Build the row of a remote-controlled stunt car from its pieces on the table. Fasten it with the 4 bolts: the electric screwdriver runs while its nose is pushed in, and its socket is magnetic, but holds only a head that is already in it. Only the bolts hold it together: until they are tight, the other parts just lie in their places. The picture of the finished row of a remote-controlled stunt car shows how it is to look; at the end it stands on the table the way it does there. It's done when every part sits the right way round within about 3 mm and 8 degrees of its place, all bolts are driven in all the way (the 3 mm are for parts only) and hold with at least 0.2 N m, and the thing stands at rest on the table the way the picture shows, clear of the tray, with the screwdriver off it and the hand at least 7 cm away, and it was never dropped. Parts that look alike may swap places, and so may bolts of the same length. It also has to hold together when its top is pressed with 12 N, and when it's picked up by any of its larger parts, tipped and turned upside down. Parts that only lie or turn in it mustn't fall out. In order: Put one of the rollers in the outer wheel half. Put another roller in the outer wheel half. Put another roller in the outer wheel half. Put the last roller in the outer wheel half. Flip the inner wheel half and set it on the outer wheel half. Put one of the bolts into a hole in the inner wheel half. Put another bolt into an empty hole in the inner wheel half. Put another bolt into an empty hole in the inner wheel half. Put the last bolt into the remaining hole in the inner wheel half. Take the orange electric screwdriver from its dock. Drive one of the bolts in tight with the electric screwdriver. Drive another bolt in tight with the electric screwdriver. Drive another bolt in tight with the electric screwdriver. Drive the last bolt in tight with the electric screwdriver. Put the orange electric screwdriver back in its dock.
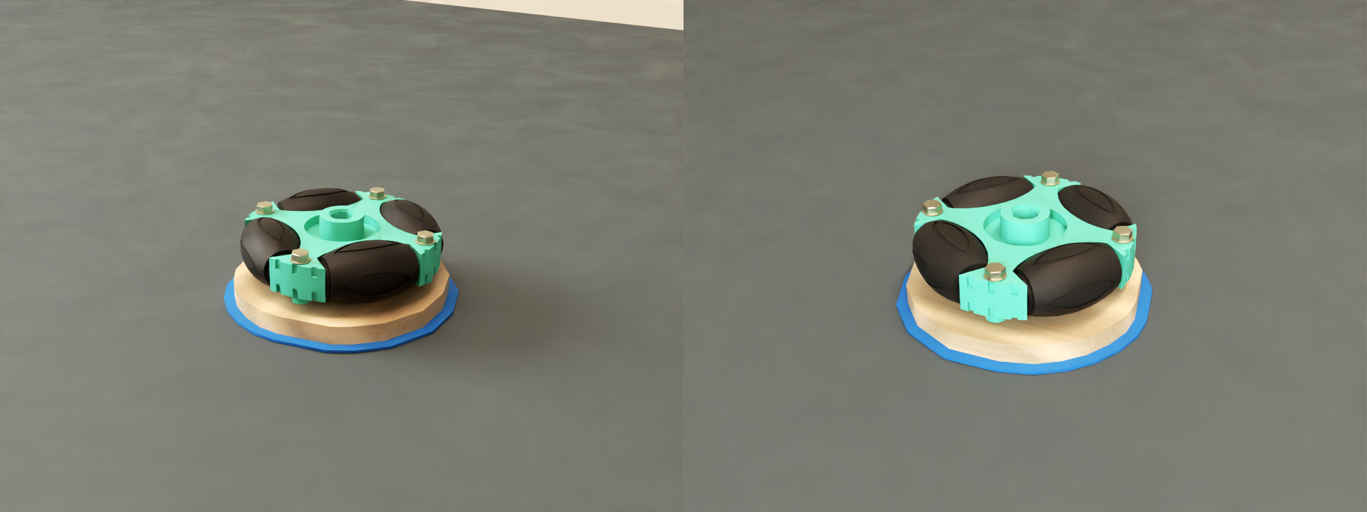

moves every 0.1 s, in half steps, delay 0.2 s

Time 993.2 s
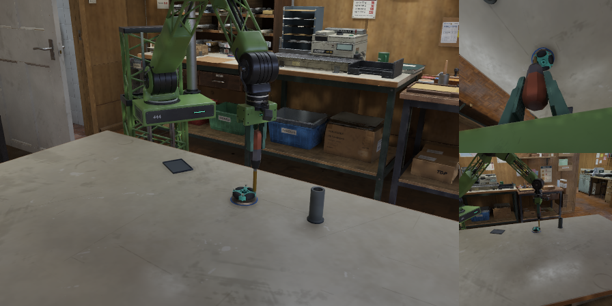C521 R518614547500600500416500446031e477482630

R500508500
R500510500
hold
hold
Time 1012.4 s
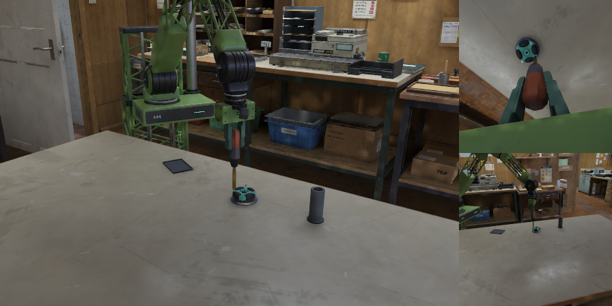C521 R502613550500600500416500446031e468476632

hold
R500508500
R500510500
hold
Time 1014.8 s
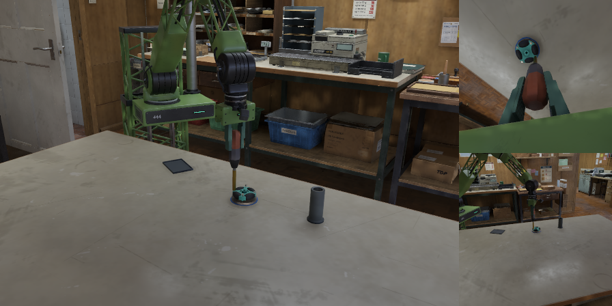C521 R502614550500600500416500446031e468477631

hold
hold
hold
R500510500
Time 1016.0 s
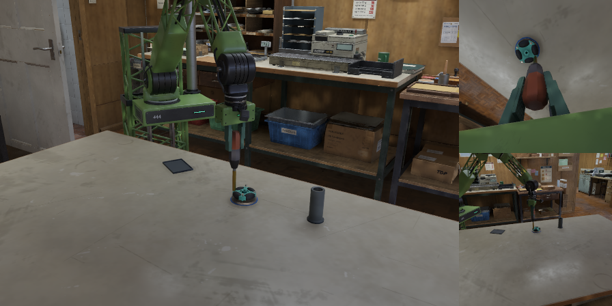C521 R502615550500600500416500446031e468477631

R501510502
hold
hold
hold
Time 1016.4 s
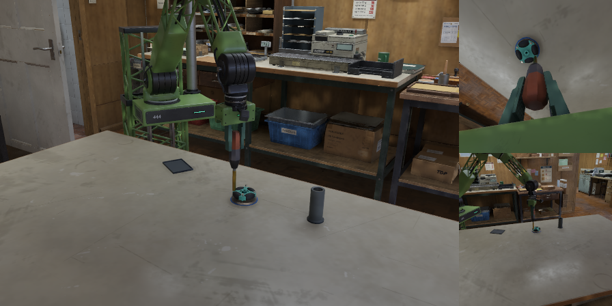C521 R502615550499600500416499446031e468477631

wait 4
R504508502499500503500
R514504508493500511500
R524502516487500520500
R529506520484500524500
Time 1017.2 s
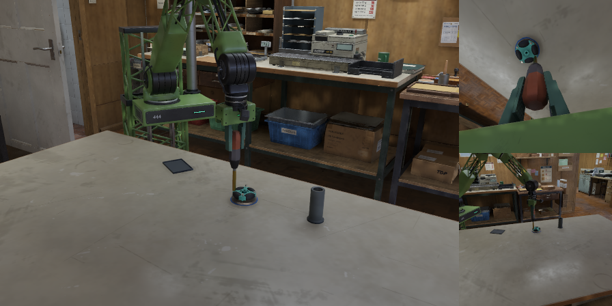C521 R503615551497600499416497446031e471477633

R532510520485500526500
R533514519484500527500
R533516519484500527500
R530518519482500528500
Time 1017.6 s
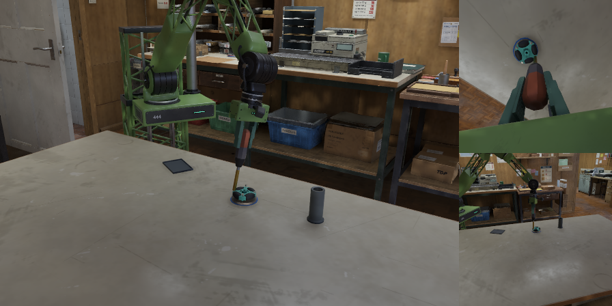C521 R509615555477596486419473448031e483477639

R525516517485500521500
R514506510494500509500
R504500502
R503494501
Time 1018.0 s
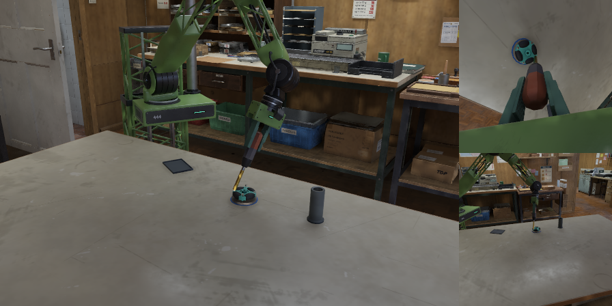C521 R515617559460588474426452453031e493481642

R504492502
hold
hold
hold
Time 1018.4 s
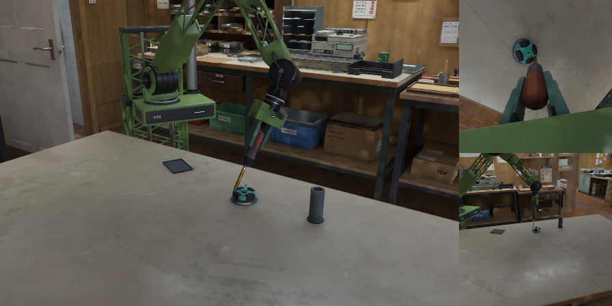C521 R515616559461588475425453452031e493480642

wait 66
R500494500
R497488499502500499500
R494482499504500495500
R493478497505500492500
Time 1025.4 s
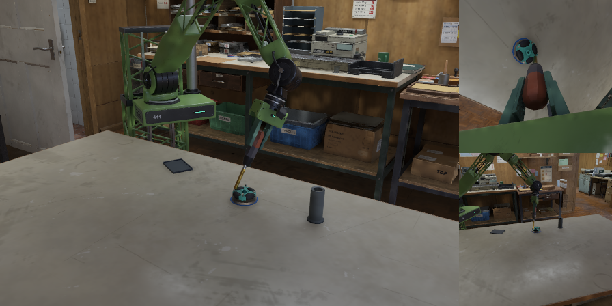C521 R515616559461589475426453452031e492479643

R492476495508500486500
R491474494512500481500
R490478495515500479500
R494484494516502476500
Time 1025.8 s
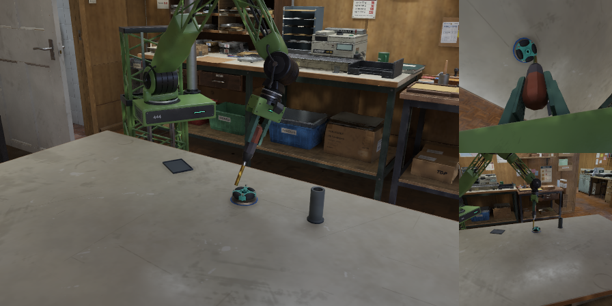C521 R514611558469593480422463450031e486475643

R495490492516502476500
R495492492516500476500
R496494493512500478500
R495496496510500482500
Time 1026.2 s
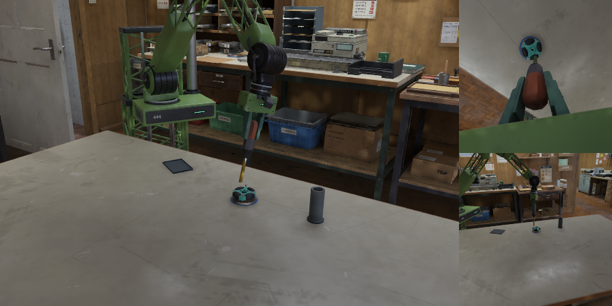C521 R512608557485599491417483447031e477474640

R499496498509500488500
R501498497506500491500
R500498500504500495500
R500498500502500496500
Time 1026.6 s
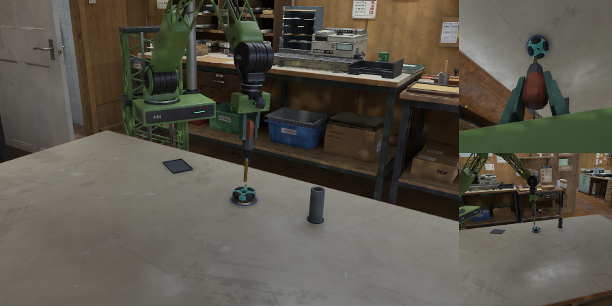C521 R512608556497600499416497446031e473474637

hold
hold
hold
hold
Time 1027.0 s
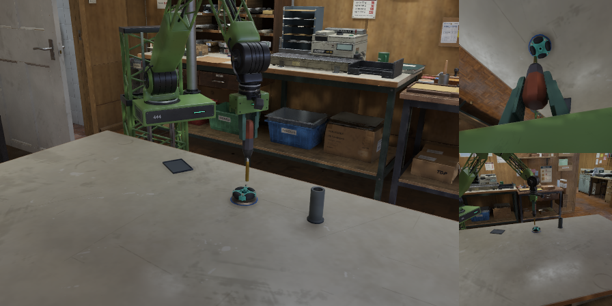C521 R512608556500600500416500446031e472474637

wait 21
R499500503
R498504504
R496506505
R496508505
R498506504
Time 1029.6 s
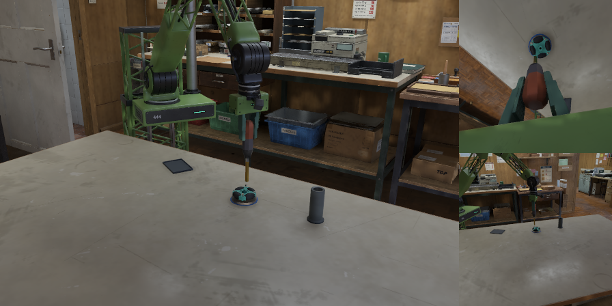C521 R512609556500600500416500446031e472474637

R499506503
R498504501
R500504500
R500504500
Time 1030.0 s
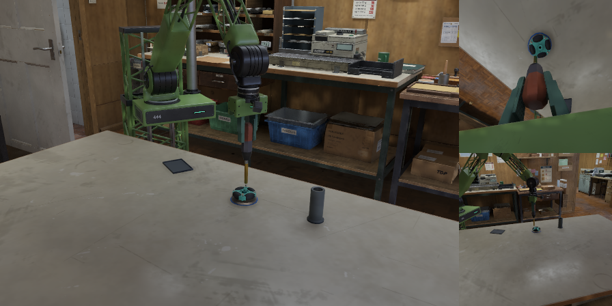C521 R511611557500600500416500446031e473474637

R502504499
R502502499
R500500500
R499500498
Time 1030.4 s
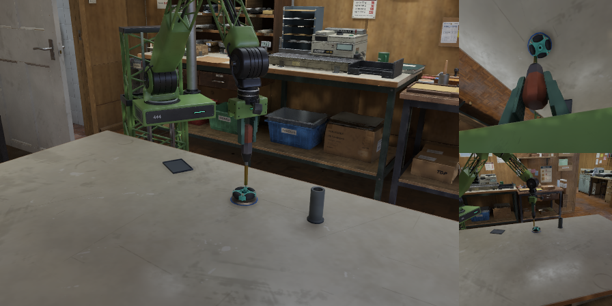C521 R511612557500600500416500446031e473475636

R497502499
R500504500
hold
R500506500
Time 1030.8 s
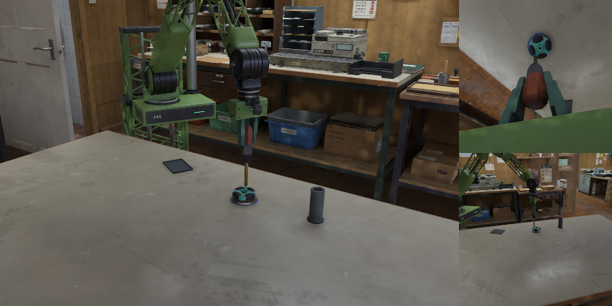C521 R511612557500600500416500446031e473475636

hold
R500508500
hold
R501508502
